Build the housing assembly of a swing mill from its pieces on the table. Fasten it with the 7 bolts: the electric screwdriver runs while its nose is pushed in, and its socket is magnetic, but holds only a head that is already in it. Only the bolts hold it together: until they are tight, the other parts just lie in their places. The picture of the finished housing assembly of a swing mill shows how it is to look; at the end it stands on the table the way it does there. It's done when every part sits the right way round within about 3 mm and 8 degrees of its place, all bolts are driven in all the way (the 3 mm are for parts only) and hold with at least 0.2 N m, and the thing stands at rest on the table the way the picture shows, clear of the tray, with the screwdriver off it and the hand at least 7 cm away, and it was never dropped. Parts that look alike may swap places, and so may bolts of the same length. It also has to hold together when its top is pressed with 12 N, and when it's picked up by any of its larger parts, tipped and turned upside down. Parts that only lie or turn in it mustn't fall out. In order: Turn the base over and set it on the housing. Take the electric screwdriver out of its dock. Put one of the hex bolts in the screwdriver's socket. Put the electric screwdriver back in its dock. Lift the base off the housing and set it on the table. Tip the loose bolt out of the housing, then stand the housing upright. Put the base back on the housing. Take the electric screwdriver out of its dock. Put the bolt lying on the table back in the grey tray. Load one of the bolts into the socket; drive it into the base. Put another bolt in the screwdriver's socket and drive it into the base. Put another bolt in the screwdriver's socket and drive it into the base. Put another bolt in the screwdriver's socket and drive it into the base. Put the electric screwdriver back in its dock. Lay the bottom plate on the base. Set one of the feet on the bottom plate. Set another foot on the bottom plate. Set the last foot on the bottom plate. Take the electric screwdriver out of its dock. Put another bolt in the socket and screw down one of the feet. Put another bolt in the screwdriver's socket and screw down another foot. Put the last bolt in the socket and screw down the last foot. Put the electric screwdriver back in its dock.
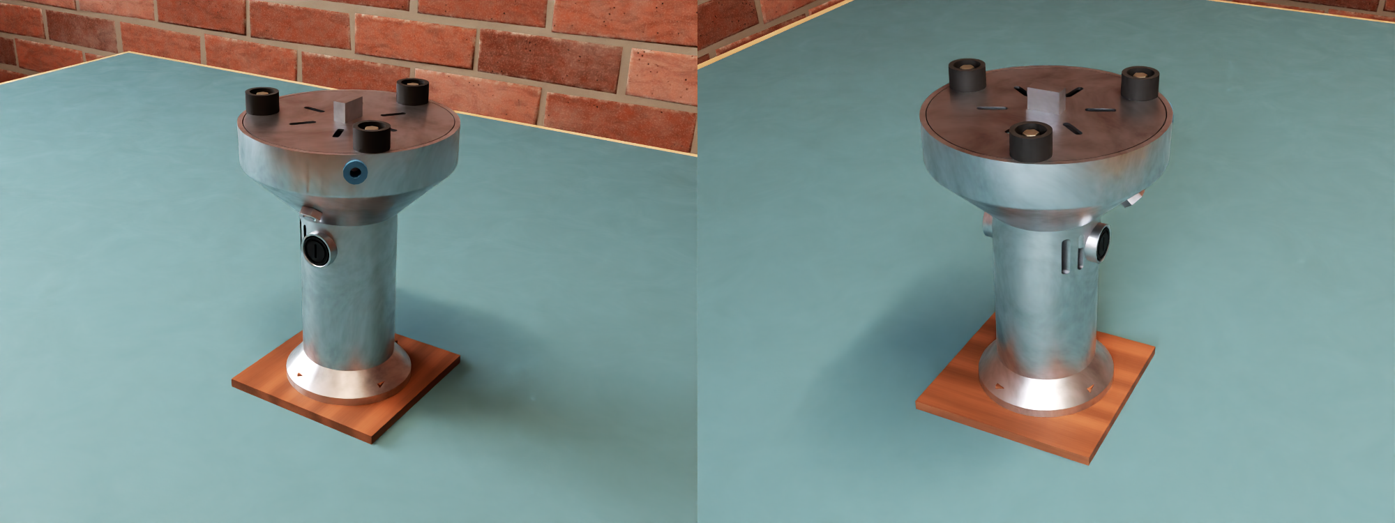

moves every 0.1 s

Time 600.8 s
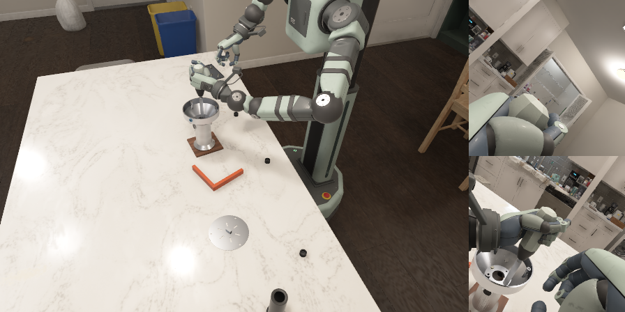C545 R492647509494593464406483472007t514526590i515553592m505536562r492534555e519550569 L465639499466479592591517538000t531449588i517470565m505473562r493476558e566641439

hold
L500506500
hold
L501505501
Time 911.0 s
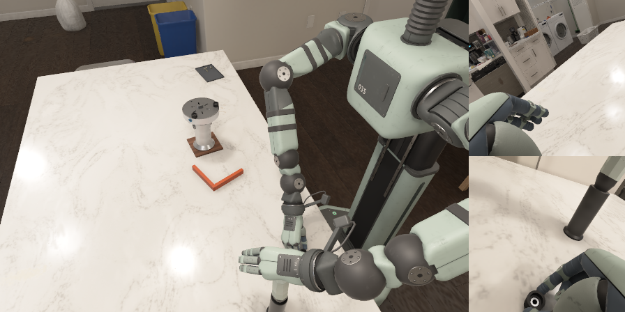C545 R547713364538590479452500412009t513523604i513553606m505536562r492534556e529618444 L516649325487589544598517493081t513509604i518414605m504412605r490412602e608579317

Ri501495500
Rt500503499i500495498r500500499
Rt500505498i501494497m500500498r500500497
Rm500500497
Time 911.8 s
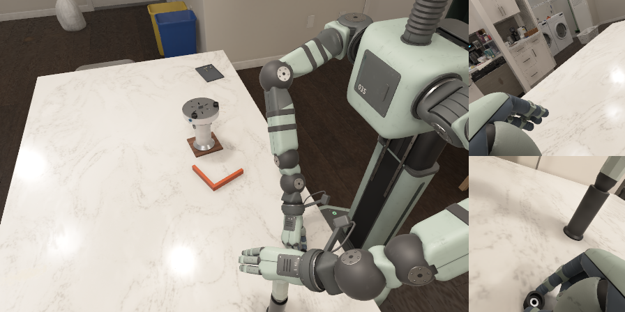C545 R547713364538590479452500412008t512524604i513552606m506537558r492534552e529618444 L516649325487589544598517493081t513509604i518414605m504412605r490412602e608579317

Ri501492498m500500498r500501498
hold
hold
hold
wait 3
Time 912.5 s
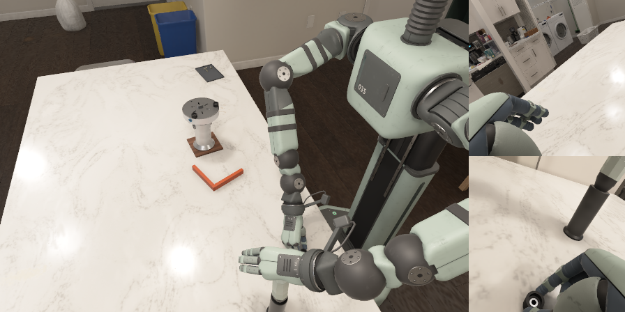C545 R547713364538590479452500412008t513523605i513551606m506537556r492535550e529618444 L516649325487589544598517493081t513509604i518414605m504412605r490412602e608579317

R501497501
R501493501
R501491501
hold
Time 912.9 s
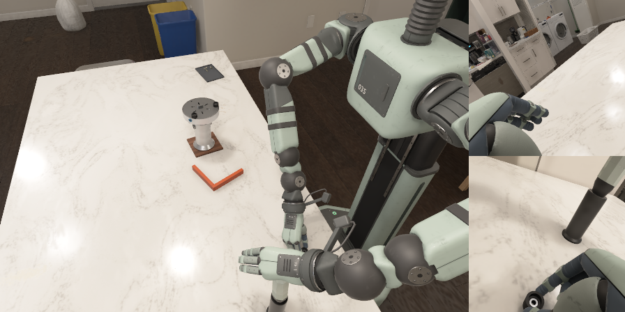C545 R547710364538590480452500412008t513523605i513551606m506537556r492535550e528617444 L516649325487589544598517493081t513509604i518414605m504412605r490412602e608579317

hold
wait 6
Rt502507499
hold
hold
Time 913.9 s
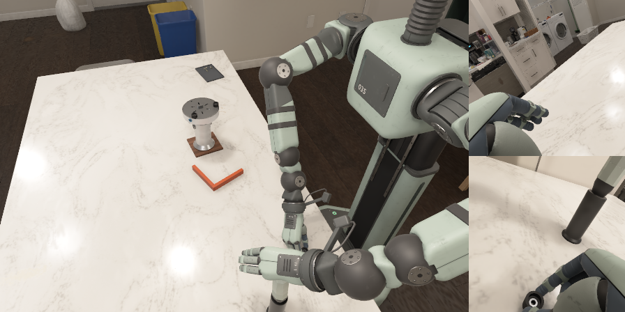C545 R547710364538590480452500412008t514523605i513551606m506537556r492535550e528616444 L516649325487589544598517493081t513509604i518414605m504412605r490412602e608579317

Rt500507498
hold
hold
hold
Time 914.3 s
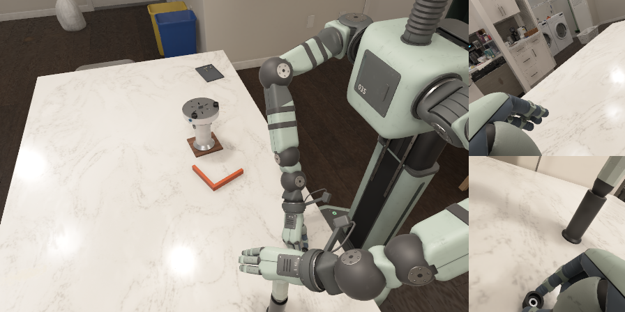C545 R547710364538590480452500412008t514523605i513551606m506537556r492535550e528616444 L516649325487589544598517493081t513509604i518414605m504412605r490412602e608579317

hold
hold
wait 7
R500495502
R500487502
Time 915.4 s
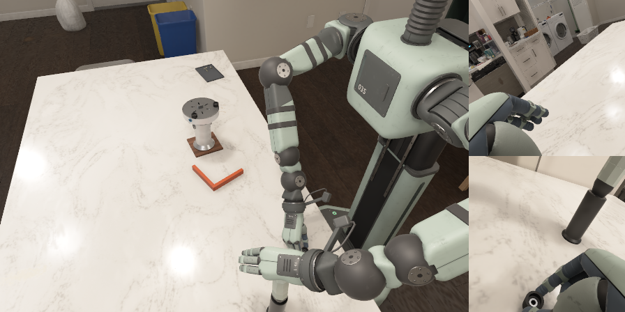C545 R547710365538590480452500412008t514523605i513551606m506537556r492535550e528616444 L516649325487589544598517493081t513509604i518414605m504412605r490412602e608579317

R497480506500501500500
R490475516500502500500
R483471525500503500500
R480468530500503500500
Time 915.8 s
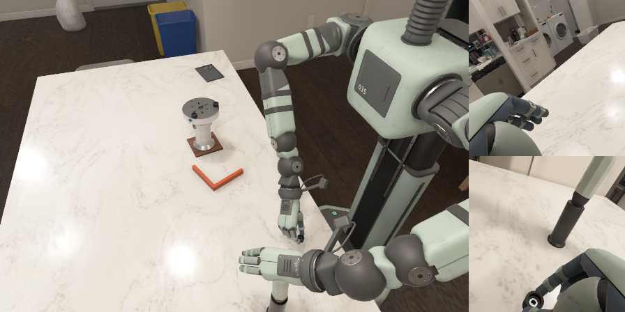C545 R543699371537590478450500414008t514523605i513551606m506537556r492535550e524605450 L516649325487589544598517493081t513509604i518414605m504412605r490412602e608579317

R480468532500503500500
R479468533500504500500e489472535
R479469535500504500500
R479471538500503500500
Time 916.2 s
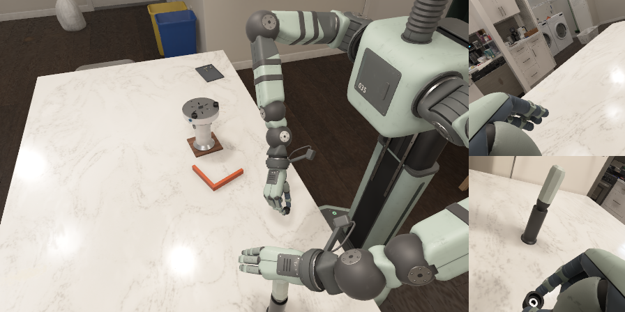C545 R533685385535590476445500417008t514523605i513551606m506537556r492535550e519591466 L516649325487589544598517493081t513509604i518414605m504412605r490412602e608579317

R478472539500504499500
R477472538500504499500
R476474538500504500500
R473476539500504500500
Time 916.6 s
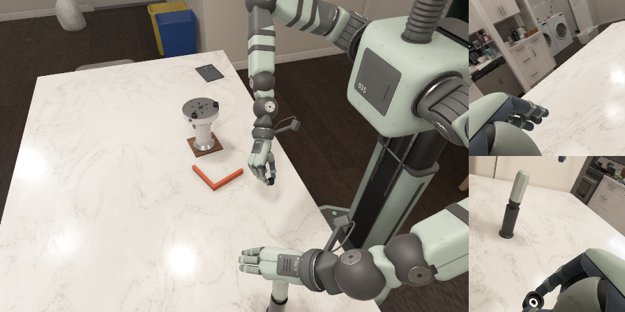C545 R524674399535590474440500420008t514523605i513551606m506537556r492535550e519580485 L516649325487589544598517493081t513509604i518414605m504412605r490412602e608579317

R472478540500504500500
R473481541500505500500
R473484541500505500500
R472486543500504500500e513498539
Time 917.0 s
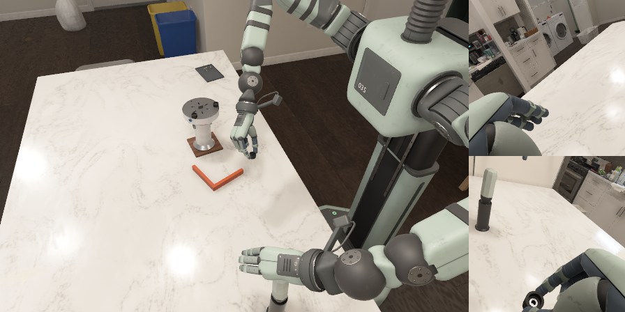C545 R511665417532590471434500425008t514523605i513551606m506537556r492535550e524574503 L516649325487589544598517493081t513509604i518414605m504412605r490412602e608579316

R472487543500505500500
R473489542500505499500
R473491541500505500500
R473493541500505500500
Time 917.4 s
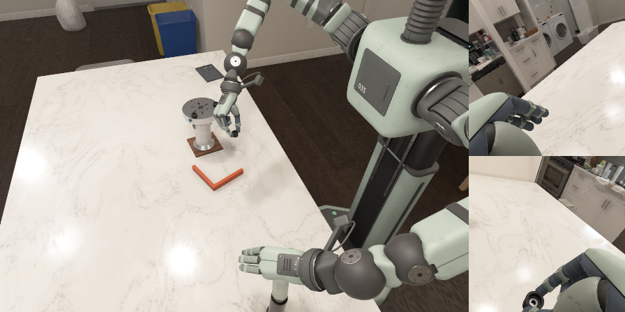C545 R497660437530590468428500430008t514523605i513551606m506537556r492535550e530574518 L516649326487589544598517493081t513509604i518414605m504412605r490412602e608579317

R474495542500505500500
R474496543500504500500t500507498
R472497544500505500500
R472498543500505500500
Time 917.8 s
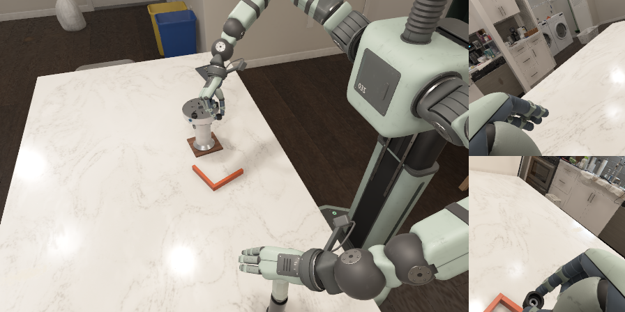C545 R484658456528590466423500436008t513523604i513551606m506537556r492535550e535576527 L516649326487589544598517493081t513509604i518414605m504412605r490412602e608579317

R472498542500505500500
R472498542500505500500
R473499542500505500500
R474501542500505500500
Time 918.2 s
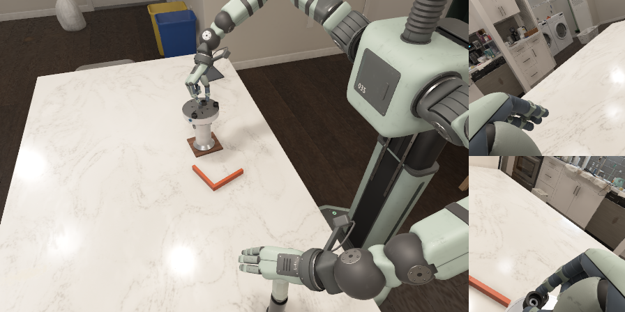C545 R471658475526590463419500442008t513523604i513551606m506537556r492535550e536580531 L516649326487589544598517493081t513509604i518414605m504412605r490412602e608579317

R476503539500505500500
R478503535500504500500
R483506527500503500500
R490513516500502500500
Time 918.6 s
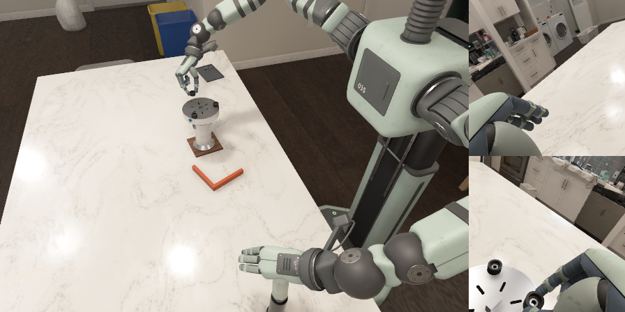C545 R461660490524589462415500447008t513523604i513551606m506537556r492535550e534586531 L516649326487589544598517493081t513509604i518414605m504412605r490412602e608579317

R497516508
R500513502500501501500
R501508500
Rt500507499
